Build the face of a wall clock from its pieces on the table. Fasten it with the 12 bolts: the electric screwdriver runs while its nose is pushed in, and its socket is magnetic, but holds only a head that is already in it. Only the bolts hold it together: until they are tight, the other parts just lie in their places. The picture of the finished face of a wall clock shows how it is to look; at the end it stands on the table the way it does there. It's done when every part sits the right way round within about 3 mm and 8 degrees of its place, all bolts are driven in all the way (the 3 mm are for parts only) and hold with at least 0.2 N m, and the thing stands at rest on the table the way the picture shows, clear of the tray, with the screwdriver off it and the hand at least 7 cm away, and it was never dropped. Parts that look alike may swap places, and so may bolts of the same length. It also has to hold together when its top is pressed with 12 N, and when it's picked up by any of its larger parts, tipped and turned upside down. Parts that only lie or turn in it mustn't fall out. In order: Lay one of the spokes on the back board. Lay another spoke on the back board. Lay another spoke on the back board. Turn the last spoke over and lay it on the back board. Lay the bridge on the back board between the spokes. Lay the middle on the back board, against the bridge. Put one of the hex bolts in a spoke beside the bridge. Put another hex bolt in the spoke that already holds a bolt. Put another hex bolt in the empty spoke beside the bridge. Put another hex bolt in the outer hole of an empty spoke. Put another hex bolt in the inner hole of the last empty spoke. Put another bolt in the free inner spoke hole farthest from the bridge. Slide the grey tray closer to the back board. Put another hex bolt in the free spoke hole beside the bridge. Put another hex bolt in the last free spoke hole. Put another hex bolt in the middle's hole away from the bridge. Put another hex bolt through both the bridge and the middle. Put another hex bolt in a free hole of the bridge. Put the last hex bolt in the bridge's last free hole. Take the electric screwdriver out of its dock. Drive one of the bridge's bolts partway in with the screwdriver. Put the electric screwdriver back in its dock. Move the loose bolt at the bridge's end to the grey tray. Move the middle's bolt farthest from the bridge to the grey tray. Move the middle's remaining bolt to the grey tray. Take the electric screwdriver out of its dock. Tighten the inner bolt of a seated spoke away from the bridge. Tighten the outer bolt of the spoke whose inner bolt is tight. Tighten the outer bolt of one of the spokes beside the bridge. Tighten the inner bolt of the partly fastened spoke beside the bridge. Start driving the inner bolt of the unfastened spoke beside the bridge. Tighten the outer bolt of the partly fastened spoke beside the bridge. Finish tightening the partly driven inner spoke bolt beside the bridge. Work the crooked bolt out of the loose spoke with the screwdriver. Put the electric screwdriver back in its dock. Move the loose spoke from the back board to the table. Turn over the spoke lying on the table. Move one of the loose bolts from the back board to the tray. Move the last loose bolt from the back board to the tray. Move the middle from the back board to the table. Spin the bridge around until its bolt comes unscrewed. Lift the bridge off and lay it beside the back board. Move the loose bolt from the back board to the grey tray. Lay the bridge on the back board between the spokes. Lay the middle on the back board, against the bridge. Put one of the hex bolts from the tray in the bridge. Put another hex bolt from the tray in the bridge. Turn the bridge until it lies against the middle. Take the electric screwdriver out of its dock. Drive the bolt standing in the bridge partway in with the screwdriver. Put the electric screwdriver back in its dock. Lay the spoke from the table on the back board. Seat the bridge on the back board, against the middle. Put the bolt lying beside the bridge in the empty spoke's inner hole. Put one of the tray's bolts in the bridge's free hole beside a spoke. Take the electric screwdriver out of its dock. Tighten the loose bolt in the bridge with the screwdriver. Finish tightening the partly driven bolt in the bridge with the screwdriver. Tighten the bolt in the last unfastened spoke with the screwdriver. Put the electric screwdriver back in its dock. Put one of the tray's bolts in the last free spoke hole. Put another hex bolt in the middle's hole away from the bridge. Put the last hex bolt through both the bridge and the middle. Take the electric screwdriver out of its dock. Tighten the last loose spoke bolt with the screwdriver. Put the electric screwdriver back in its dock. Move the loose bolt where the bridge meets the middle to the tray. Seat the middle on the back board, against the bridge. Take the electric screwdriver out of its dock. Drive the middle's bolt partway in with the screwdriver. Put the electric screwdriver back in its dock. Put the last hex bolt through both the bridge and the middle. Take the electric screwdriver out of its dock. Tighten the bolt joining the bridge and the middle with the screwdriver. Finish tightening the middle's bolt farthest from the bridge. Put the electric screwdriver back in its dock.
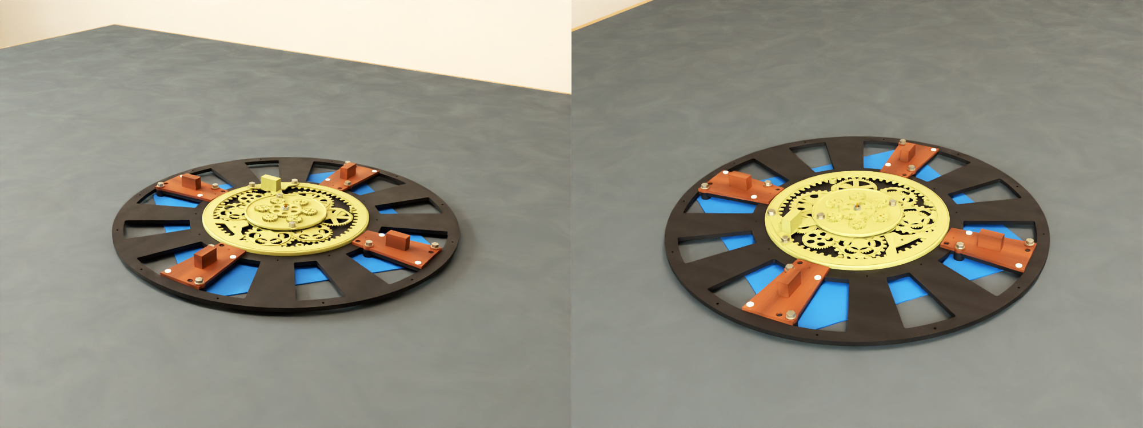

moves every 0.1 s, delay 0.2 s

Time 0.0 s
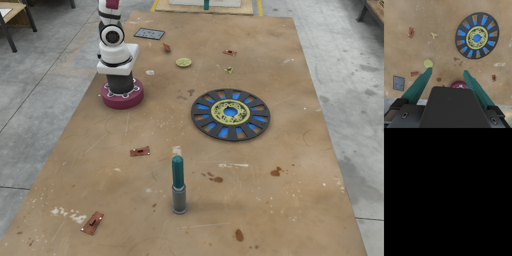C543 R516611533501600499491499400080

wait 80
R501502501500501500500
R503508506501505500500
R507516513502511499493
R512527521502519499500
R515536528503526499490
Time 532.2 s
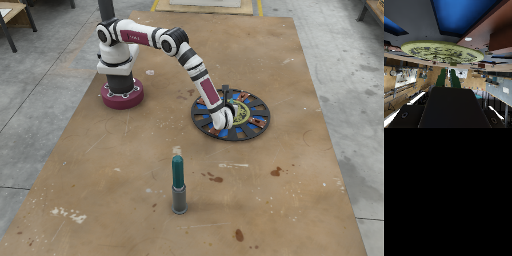C543 R538688490517542589402501519012

hold
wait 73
R499498503500499499500
R498495507498497497500
R496491515496491493500
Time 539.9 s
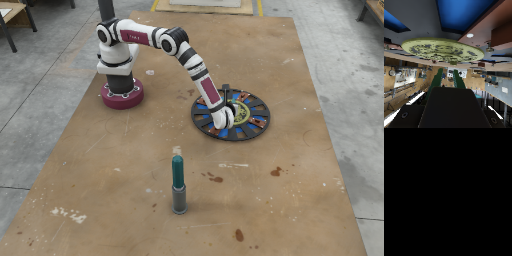C543 R538687490517542589402501518026

R493489524493482487500
R490489533491475482500
R487490538491472479500
R486491539492470478500
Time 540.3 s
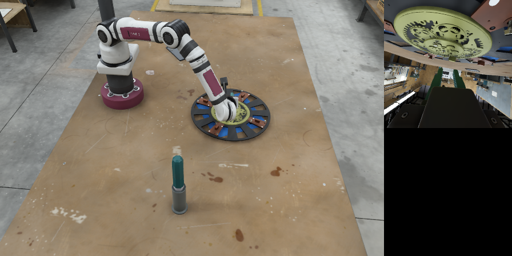C543 R537685494512544589401509509026

R485491538494468478500
R485491537495468478500
R485491536497468478500
R484492535498468479497
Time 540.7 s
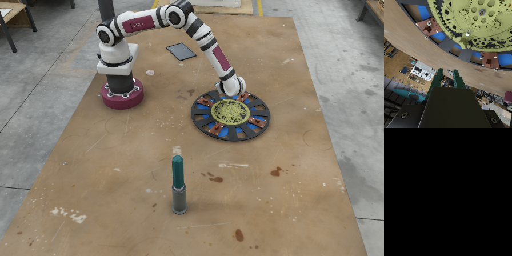C543 R531680511489556582416540462026

R483492534499467479509
R483493533500467479500
R483494533501467480500
R482495532502466481497
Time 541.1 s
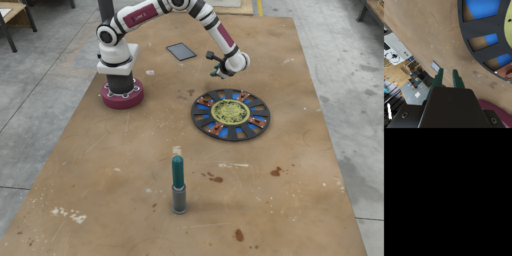C543 R525677524474564573451556433023

R483496531503466482500
R484498530504466482500
R484499530505466483500
R483499530505466484500
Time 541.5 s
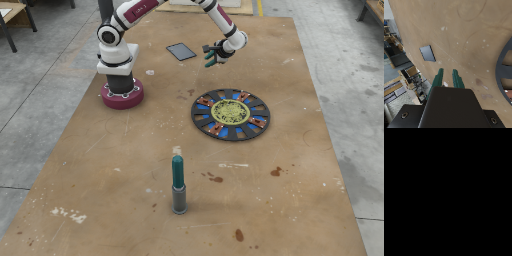C543 R518675539461573556512565424022

R483499531506466485500
R483500530507466485497
R483501528507466486509
R483502526507465486497
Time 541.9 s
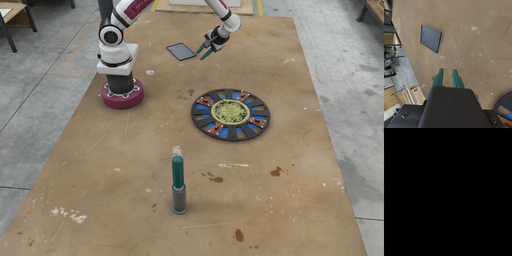C543 R512675551455579542555562443022

R484503525507465487500
R484504526508465488500
R483504526508465489500
R483505526508465490500
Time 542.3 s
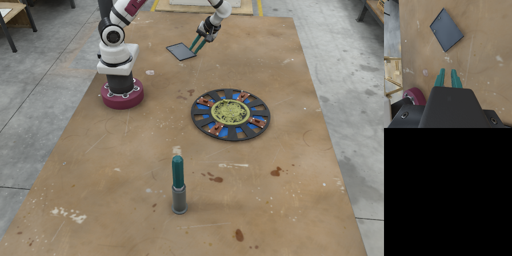C543 R503675564455585525587549492016

R484505526509465490500
R483506525509465491504
R482506525508465491500
R481507527508464492497
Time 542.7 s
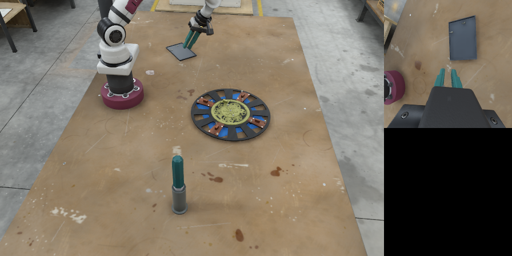C543 R496677576458590512584533543016

R481507527508464493500
R481509527508464493497
R481510526509464493497
R480510525508464494500
